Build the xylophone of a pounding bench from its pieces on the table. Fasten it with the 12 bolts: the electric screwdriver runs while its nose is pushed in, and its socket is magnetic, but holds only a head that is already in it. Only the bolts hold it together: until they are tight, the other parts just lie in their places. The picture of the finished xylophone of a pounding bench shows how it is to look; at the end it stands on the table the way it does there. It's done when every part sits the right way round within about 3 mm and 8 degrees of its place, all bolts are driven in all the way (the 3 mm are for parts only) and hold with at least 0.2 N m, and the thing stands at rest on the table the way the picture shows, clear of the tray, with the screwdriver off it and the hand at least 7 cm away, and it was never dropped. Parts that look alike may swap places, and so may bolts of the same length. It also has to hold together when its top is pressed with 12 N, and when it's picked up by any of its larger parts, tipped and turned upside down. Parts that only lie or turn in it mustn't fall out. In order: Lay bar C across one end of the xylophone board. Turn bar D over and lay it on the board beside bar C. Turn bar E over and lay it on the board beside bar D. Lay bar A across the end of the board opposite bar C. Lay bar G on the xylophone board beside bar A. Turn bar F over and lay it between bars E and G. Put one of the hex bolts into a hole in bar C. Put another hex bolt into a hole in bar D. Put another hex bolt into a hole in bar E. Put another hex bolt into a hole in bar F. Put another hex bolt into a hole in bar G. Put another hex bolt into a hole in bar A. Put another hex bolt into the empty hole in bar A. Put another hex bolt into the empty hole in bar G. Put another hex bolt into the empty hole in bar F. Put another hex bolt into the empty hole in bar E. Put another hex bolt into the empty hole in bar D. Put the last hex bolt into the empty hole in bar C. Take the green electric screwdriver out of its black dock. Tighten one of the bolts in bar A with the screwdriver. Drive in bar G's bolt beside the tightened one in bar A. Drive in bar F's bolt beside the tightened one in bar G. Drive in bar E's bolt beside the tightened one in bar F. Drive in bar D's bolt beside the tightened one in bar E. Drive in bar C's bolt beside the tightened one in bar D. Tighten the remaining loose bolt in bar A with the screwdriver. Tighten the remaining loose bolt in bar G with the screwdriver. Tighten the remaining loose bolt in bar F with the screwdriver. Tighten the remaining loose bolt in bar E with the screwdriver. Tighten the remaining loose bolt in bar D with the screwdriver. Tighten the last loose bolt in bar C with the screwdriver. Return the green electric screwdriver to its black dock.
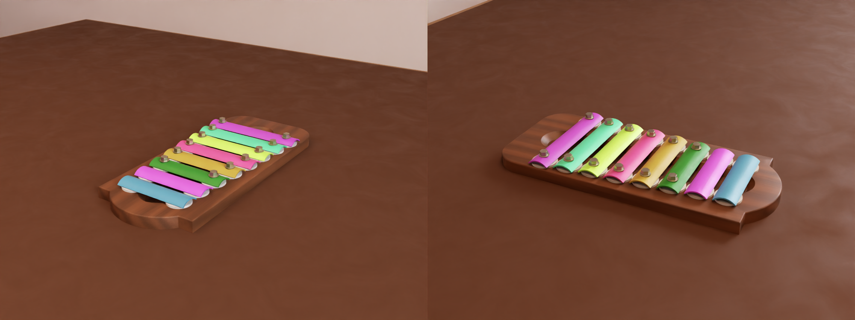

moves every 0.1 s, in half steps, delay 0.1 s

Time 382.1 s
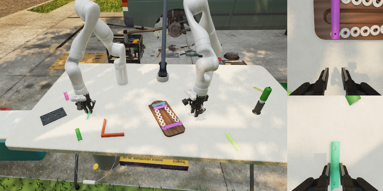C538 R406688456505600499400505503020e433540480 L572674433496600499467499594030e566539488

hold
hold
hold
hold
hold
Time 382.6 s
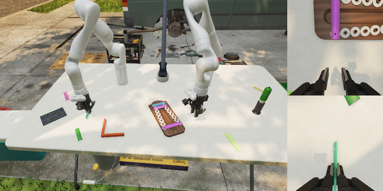C538 R405688456505600499400505503005e433540480 L572674433496600499467499594030e566539488

hold
hold
hold
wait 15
R500502500500500491500
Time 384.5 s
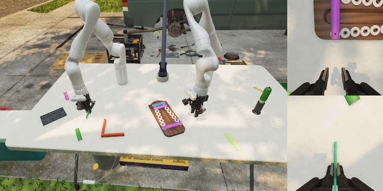C538 R405688456505600499400505503005e433540481 L572674433496600499467499594030e566539488

R498500501501500475500
R494498501499500462500
R494498501498500459500
R496498500498500459500
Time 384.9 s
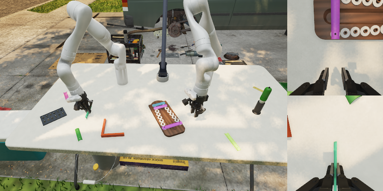C538 R405688456523597499403523504005e423542482 L572674433496600499467499594030e566539488

R497496499498500459500
R496496500499500467506
hold
R502498499499500494500
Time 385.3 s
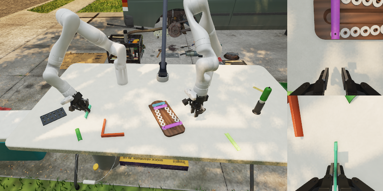C538 R404687456546589499411546503013e405550483 L572674433496600499467499594030e566539488

hold
R496500502
R493500499
R487500500
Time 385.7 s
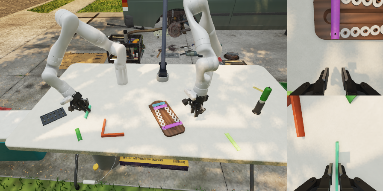C538 R404687456547588498412547503012e403551483 L572674433496600499467499594030e566539488

R482500500
R479500502
R476500501
R479498502501500502504
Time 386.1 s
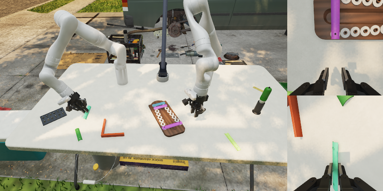C538 R400687456547588498412547503012e402552483 L572674433496600499467499594030e566539488

R480494501499500507500
R486486498499500516518
R493480499500500527500
R504478498502500530500
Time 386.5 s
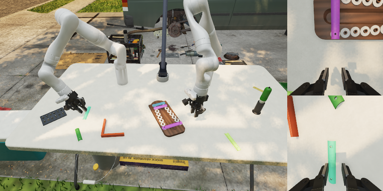C538 R396686457542591498409542503031e403550484 L572674433496600499467499594030e566539488

R509482500502500528503
R515482499502500528511
R522478500502500537500
R524476499502498539503
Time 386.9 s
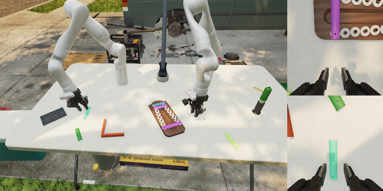C538 R398681457520598499402520504041e418541485 L572674433496600499467499594030e566539488

R521482498500498531500
R511488499501500520500
hold
R502500499502500504500
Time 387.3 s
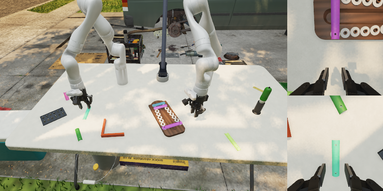C538 R402678456501600499400501503045e436534487 L572674433496600499467499594030e566539488

R500500500
hold
R498500501
hold
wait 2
